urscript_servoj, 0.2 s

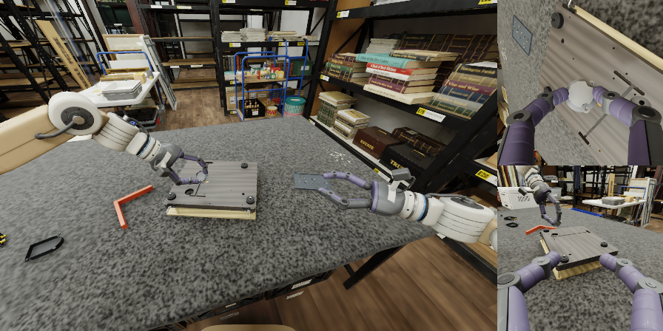R joints 50 81 -68 124 2 17 160, 420 -202 961, 50 86 -10, 87 -50 0, 45, tips 0 -31 146, 0 30 146. L joints 92 41 -76 87 -66 14 77, 510 155 907, 22 -61 -76, -37 67 -64, 25, tips 0 22 146, 0 -20 147. Torso joints 385. Base. Head 0 39. Camera 120 -1 1265, 78 0 -63, 0 -100 0
servoj([0.8708, 1.4109, -1.1846, 2.1635, 0.0395, 0.3043, 2.7928]) # right
rq_move(165) # right
set_thumb([0.000, -0.031, 0.146]) # right
set_index([0.000, 0.030, 0.146]) # right
servoj([1.6108, 0.7083, -1.3224, 1.5127, -1.1507, 0.2423, 1.3457]) # left
rq_move(205) # left
set_thumb([0.000, 0.022, 0.146]) # left
set_index([0.000, -0.020, 0.147]) # left
set_torso([0.385])
set_base([0.000, 0.000, 0.0000])
set_head([-0.0024, 0.6777])

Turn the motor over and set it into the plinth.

set_index([0.000, 0.030, 0.147]) # right
servoj([1.5987, 0.7008, -1.2956, 1.4518, -1.2044, 0.2659, 1.5260]) # left
rq_move(235) # left
set_thumb([0.000, 0.007, 0.141]) # left
set_index([0.000, 0.007, 0.134]) # left
set_base([0.000, 0.000, -0.0003])
